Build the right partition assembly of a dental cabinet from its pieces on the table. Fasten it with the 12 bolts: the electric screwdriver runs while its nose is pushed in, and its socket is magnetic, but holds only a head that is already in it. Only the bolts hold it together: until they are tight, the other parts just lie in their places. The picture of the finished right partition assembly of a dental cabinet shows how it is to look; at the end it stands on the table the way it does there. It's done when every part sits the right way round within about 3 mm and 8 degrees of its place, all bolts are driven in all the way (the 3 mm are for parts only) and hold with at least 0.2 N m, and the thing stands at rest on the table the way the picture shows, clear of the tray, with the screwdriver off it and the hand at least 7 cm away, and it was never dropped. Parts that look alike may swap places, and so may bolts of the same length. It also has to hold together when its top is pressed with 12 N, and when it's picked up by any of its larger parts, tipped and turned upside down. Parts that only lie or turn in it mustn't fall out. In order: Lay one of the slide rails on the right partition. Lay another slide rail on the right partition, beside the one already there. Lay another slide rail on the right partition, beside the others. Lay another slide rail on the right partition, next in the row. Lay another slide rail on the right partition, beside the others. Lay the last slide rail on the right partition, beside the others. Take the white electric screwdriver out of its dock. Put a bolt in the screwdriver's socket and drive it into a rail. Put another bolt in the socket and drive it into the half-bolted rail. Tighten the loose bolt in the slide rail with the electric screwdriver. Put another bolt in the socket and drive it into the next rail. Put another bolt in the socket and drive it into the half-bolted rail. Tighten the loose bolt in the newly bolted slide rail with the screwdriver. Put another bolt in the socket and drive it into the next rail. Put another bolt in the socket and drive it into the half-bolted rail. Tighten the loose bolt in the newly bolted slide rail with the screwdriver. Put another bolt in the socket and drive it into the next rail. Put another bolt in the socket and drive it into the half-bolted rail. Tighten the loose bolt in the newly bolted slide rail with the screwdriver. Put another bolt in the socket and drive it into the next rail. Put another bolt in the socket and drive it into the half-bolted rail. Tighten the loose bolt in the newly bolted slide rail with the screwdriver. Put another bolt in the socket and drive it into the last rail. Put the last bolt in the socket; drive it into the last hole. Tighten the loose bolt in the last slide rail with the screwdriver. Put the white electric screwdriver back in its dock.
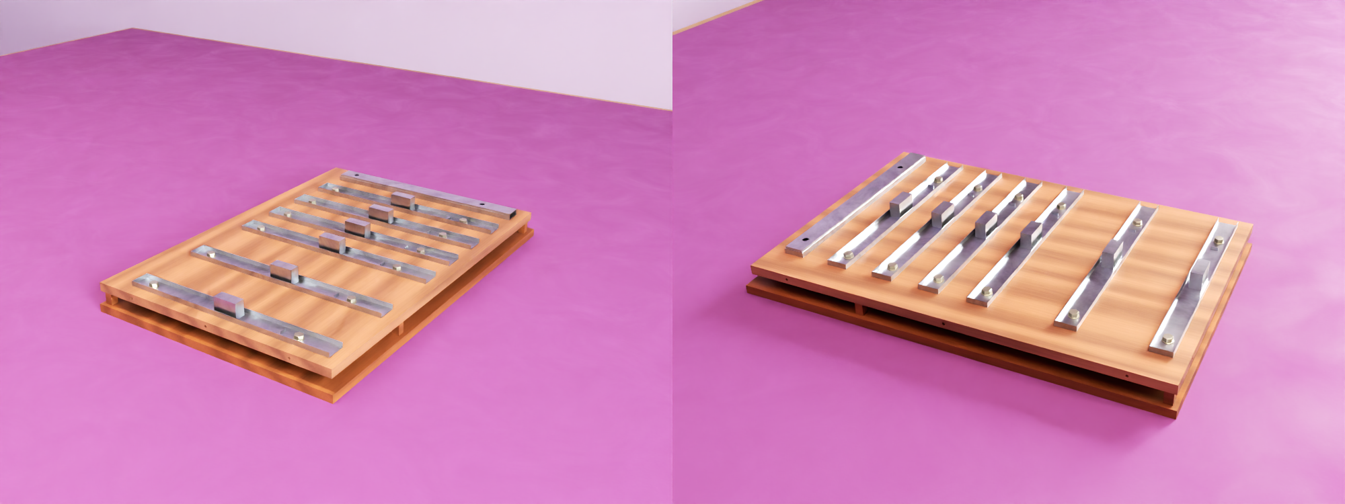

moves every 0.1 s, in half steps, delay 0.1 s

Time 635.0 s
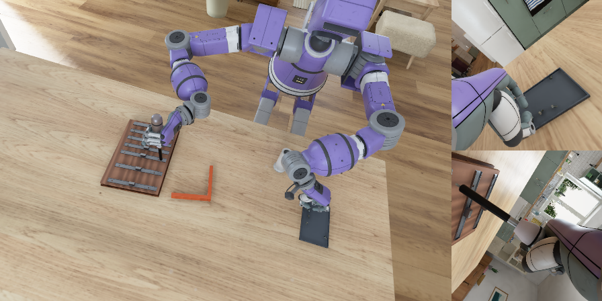C554 R460684390400506492508505400000t536564602i520537568m505536568r491533562e483672488 L605720354506600501402506518001t517465606i518442608m507457574r490460566e642654389

L514510515497468501500e496490501
Rm501508491 L509508511498480499500
Rr499509493 L504504506500490500500e498496499
R499496502499500497500
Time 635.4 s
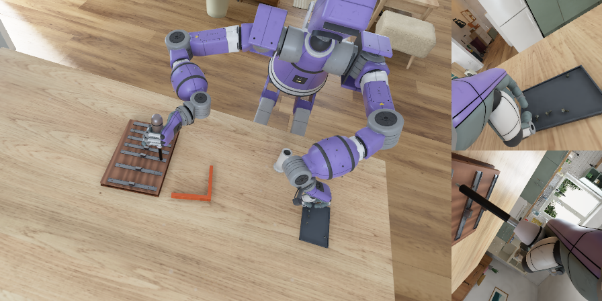C554 R460684390400506492508505400000t536564602i520537568m506536568r491533562e483672488 L607722357506600500400506501001t517465606i518442608m507457574r490460566e641652389

hold
hold
Rm500507491
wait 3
Rm499507491
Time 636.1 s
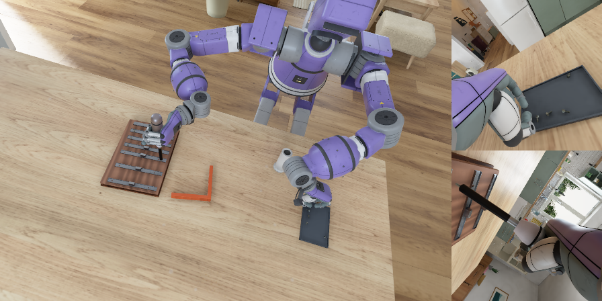C554 R460684390401506492508505400000t536564602i520537568m505536568r491533563e483672488 L607722357506600501400506501001t517465606i518442608m507457574r490460566e641652389

hold
Ri501509489
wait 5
Rr499509492
hold
hold
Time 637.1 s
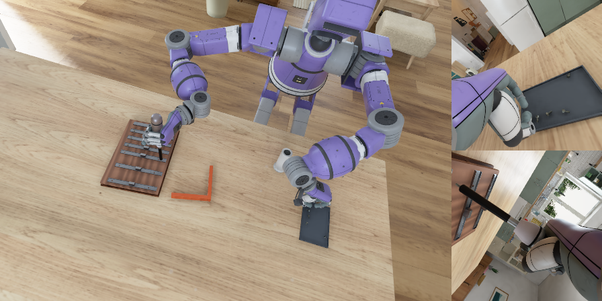C554 R460684390401506492508505400000t535564602i520537569m505536568r491533562e483672488 L607722357506600501400506501001t517465606i518442608m507457574r490460566e641652389

Ri501509488m500507491
hold
hold
hold
hold
hold
Rm501508491
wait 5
Rm500507491
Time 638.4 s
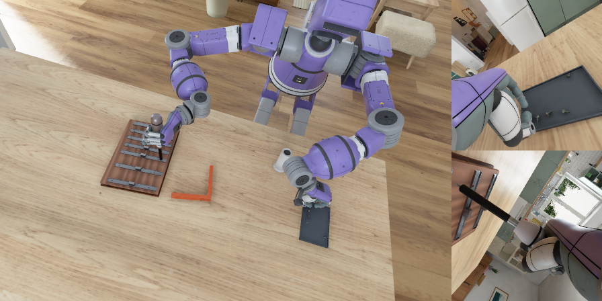C554 R460684390401506492508505400000t535564602i520537569m506536568r491533562e483672488 L607722357506600501400506501001t517465606i518442608m507457574r490460566e641652389

R494502506
R487506513
R487508513r500509492
R491508510m499507491
hold
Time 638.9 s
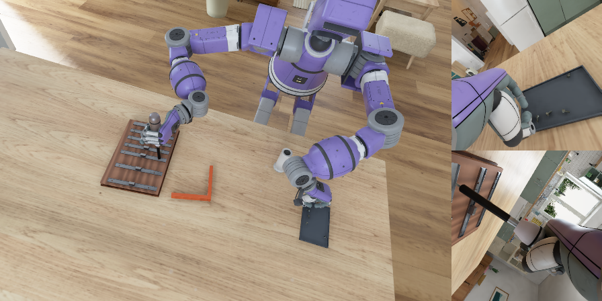C554 R457686392401506492508505400000t535564602i520537569m506536568r491533562e482671491 L607722357506600501400506501001t517465606i518442608m507457574r490460566e641652389

R499500502
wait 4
Rr499509492
hold
R500502500
R497504501i502508488m500507491
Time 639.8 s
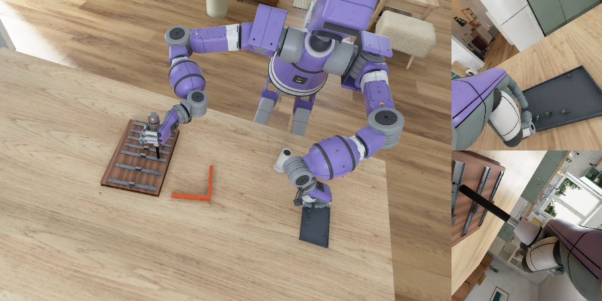C554 R457686392401506492508505400000t535564602i520537569m505536568r491533562e482671491 L607722357506600501400506501001t517465606i518442608m507457574r490460566e641652389

R497504501
R499502502
R500502500r499509493
R500502500
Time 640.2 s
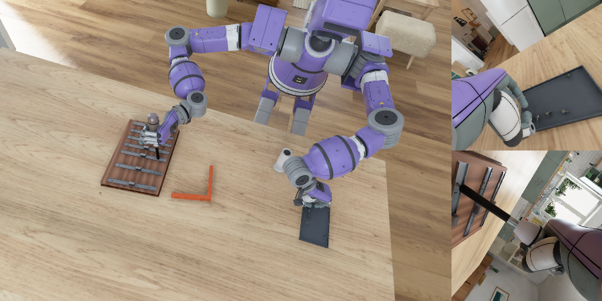C554 R457687393401506492508505400000t536564602i520537568m505536568r491533562e482671491 L607722357506600501400506501001t517465606i518442608m507457574r490460566e641652389

R502502501
R502502501
hold
R500500500m501507491
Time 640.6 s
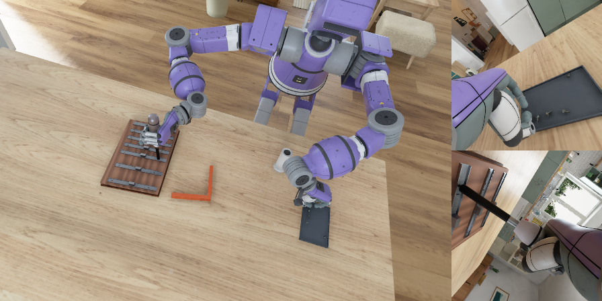C554 R457688393401506492508505400000t536564602i520537568m506536568r491533563e482671491 L607722357506600501400506501001t517465606i518442608m507457574r490460566e641652389

R499502502i501509488
hold
R500498500
hold
Rm500507491
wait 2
Rm499507491
hold
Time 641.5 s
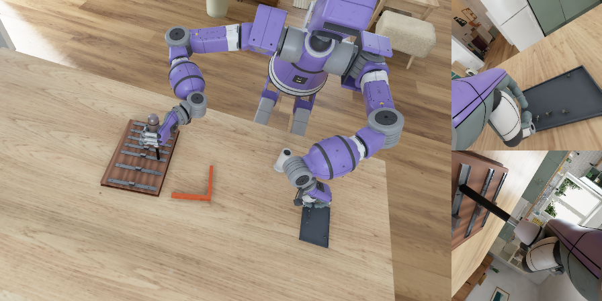C554 R457688393401507492508505400000t536564602i520537568m505536568r491533563e482671491 L607722357506600501400506501001t517465606i518442608m507457574r490460566e641652389

hold
R499500502
R497502501
R497504501r499509492
R497506501
R497508501
R497510501
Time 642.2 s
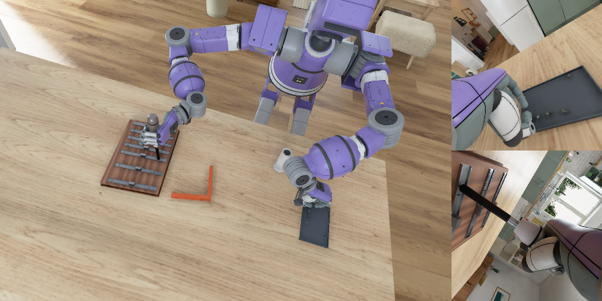C554 R456689393401508492508504400000t535564602i520537568m505536568r491533562e482671491 L607722357506600501400506501001t517465606i518442608m507457574r490460566e641652389

Ri501509488
hold
hold
hold
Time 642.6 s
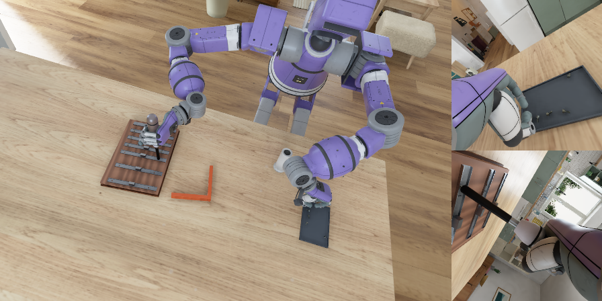C554 R456689393401508492508504400000t535564602i520537568m505536568r491533562e482671492 L607722357506600501400506501001t517465606i518442608m507457574r490460566e641652389

hold
Rm501507491
hold
R500506500
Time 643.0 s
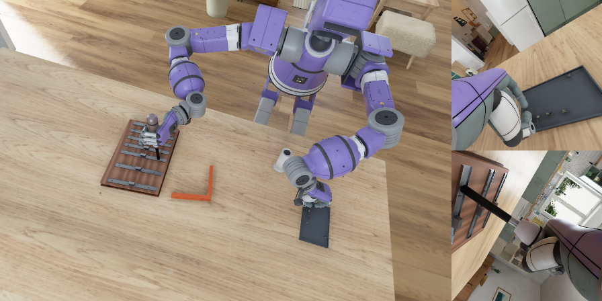C554 R456689393401508492508504400000t535564602i520537568m506536568r491533562e482671492 L607722357506600501400506501001t517465606i518442608m507457574r490460566e641652389

hold
hold
hold
hold
